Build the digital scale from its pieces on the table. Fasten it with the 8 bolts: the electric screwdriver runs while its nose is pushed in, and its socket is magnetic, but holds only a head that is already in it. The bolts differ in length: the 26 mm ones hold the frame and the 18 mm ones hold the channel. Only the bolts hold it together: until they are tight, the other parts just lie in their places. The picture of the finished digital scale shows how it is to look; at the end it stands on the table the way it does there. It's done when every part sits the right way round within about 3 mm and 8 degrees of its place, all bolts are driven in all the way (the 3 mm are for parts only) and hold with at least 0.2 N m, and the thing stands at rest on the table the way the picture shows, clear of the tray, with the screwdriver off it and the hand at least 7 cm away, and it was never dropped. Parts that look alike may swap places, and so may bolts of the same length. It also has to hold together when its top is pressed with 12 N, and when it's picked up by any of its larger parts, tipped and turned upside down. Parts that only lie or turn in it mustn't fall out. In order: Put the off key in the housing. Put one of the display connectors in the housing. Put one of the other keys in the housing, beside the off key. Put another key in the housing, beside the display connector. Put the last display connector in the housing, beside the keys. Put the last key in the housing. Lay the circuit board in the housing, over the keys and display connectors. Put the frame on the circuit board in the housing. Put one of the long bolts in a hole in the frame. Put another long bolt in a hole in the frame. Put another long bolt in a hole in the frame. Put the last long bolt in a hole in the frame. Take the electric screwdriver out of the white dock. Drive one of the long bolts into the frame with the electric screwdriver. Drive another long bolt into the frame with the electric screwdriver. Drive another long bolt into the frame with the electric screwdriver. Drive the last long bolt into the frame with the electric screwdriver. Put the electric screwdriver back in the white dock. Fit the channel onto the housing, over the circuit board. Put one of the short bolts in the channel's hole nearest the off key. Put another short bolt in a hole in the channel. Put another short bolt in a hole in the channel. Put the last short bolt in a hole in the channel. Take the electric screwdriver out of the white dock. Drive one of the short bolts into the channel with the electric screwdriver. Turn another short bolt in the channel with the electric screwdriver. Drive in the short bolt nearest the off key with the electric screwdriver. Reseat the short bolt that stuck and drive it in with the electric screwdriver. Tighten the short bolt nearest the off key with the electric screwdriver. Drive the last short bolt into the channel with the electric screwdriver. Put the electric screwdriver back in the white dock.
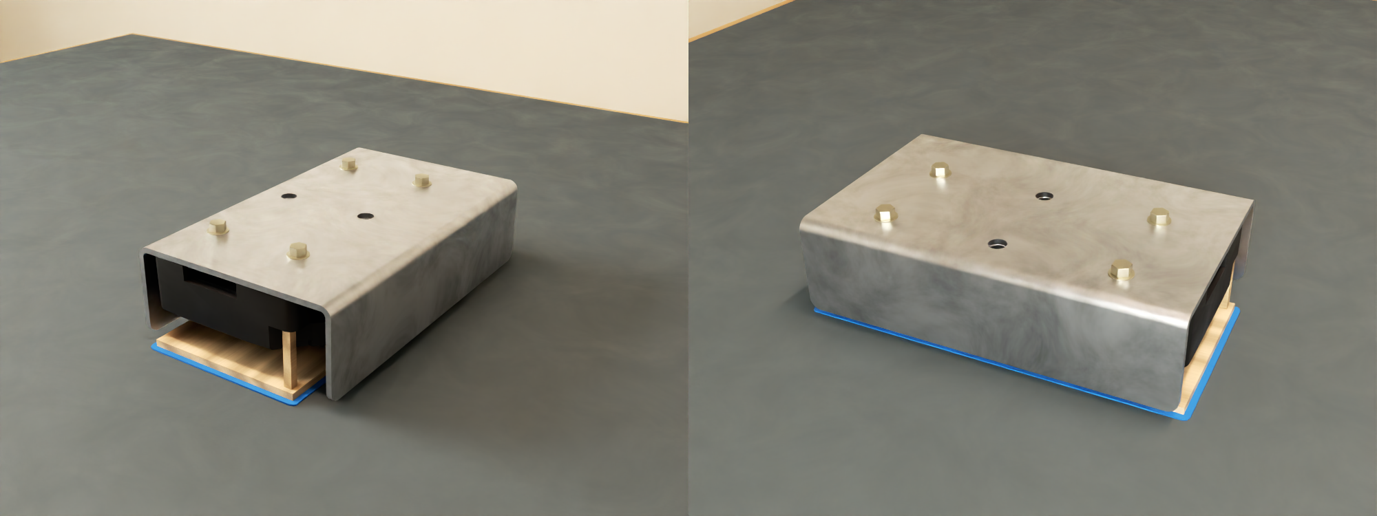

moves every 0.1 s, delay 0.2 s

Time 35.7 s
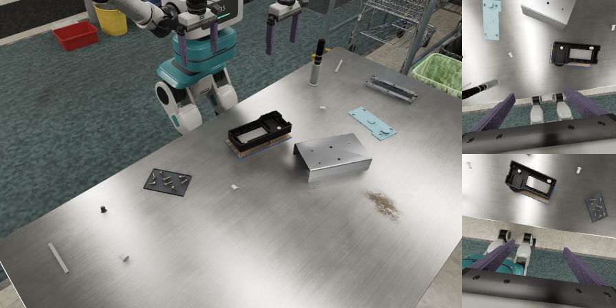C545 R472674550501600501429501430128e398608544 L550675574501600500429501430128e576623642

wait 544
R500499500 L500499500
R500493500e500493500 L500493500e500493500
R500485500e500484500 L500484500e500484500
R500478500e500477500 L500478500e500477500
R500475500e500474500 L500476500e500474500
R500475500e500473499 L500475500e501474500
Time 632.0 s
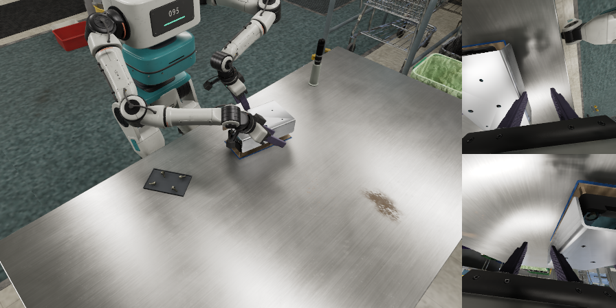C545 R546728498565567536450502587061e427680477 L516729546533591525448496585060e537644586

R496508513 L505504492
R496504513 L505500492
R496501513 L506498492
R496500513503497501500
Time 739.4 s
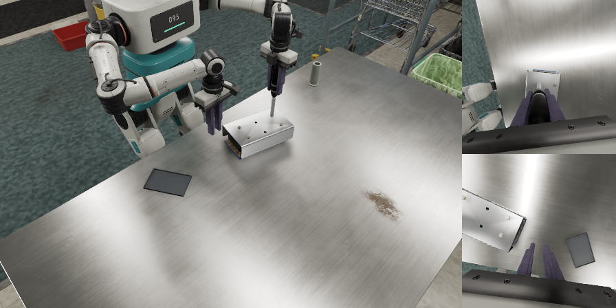C545 R488710490501600501433501426022e420655462 L543698534500600500571500429031e545651607

hold
hold
hold
hold
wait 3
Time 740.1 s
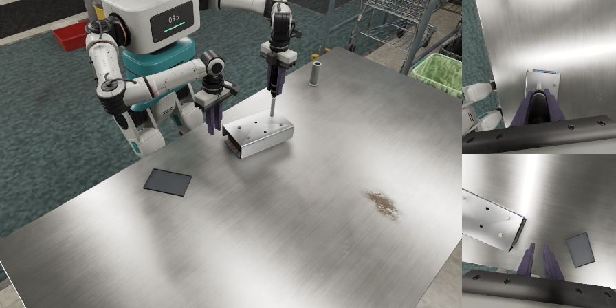C545 R488710490501600501433501426022e420655462 L543698534501600500571499429031e545651607

hold
hold
hold
hold
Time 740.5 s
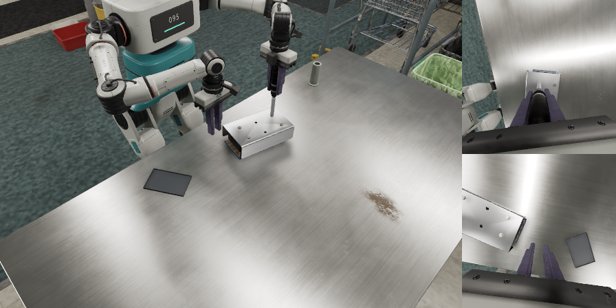C545 R488710490501600501433501426022e420655462 L543698534501600500571499429031e545651607

hold
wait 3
Le487555483
hold
L501514502
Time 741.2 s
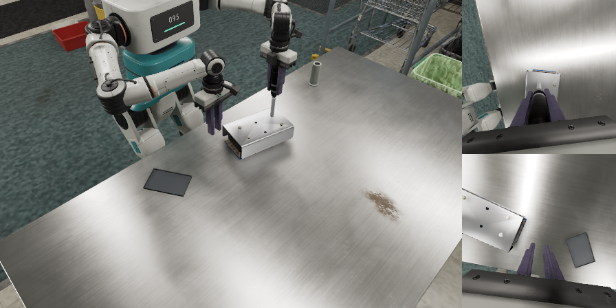C545 R488710490501600501433501426022e420655462 L543698534501600500570499429031e544657604

hold
hold
hold
hold
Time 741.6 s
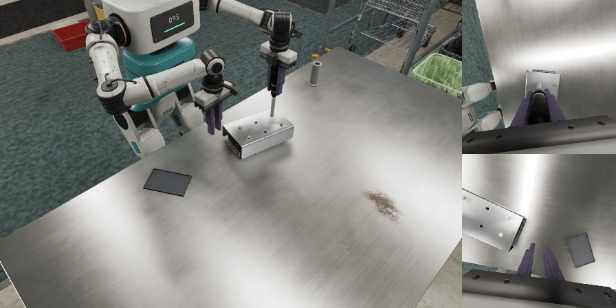C545 R488710490501600501433501426022e420655462 L543698534501600499571499429031e542663602

L500512502e501501503
L500508502
L500504502e502494502
L500496502e503487502
L500487502e503481501
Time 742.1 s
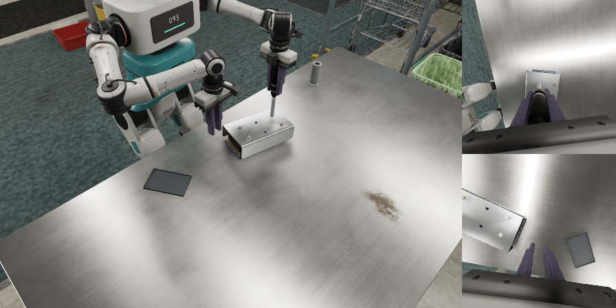C545 R488711490501600501433501426022e420655462 L543698534501600500571499429031e543661603

L500482501e503478500
L499479500e502477501
L499483500e501481501
Re500500500 L500487500
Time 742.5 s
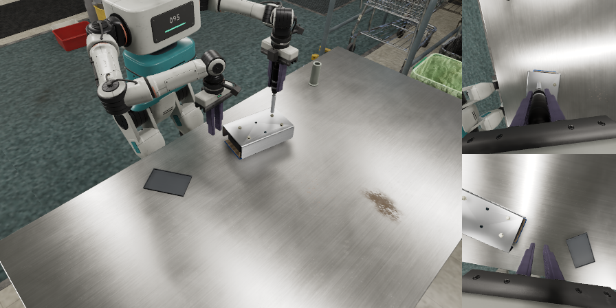C545 R488711490500600501433501426022e420654462 L543693535500600501571501429031e544652604

L501493501e501492501
hold
hold
hold
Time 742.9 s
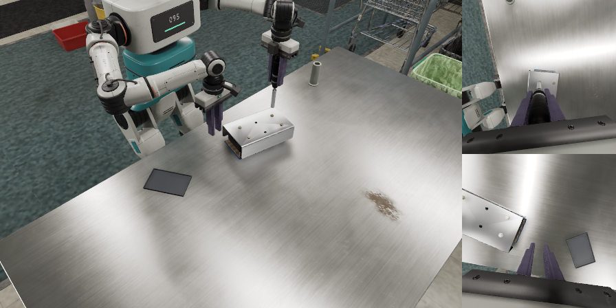C545 R489710490500600501433501426022e420654462 L543688535500600501571501429031e545648604

hold
hold
hold
hold
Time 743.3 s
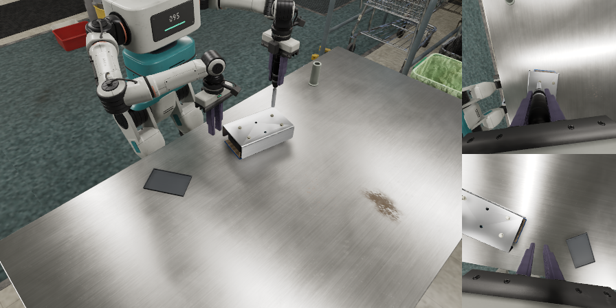C545 R488711490500600501433501426022e420654462 L543688535500600501571501429031e545648604

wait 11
L500501499501500500500
L501507494504500502500
L502512490507500503500
L504515487509500503500
L504516488509500503500
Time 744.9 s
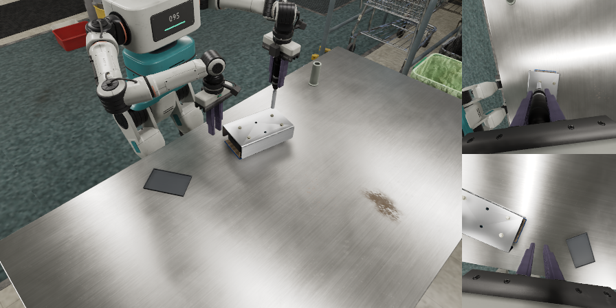C545 R488711490500600501433501426022e420654462 L543691533497600507571507429031e543648599

L502513493
L501510498502500500500
L500507501
L499506501
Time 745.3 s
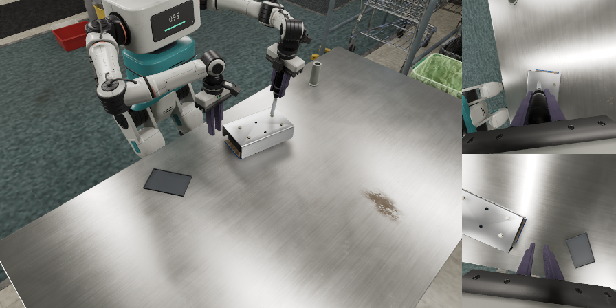C545 R488711490500600501433501426022e420654462 L545697529494598516570516431031e539649591

L499506501
L500507501
L500507501
L499507501
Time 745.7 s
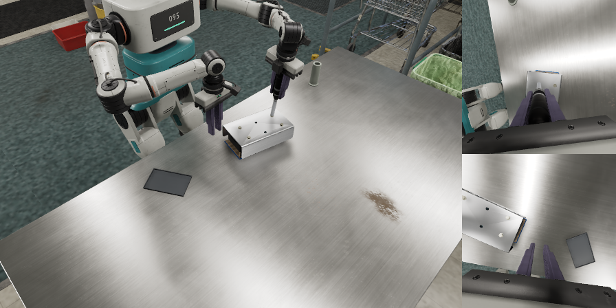C545 R488710490501600501433501426022e420654462 L545698529494598516570516431031e539650591

hold
hold
hold
hold
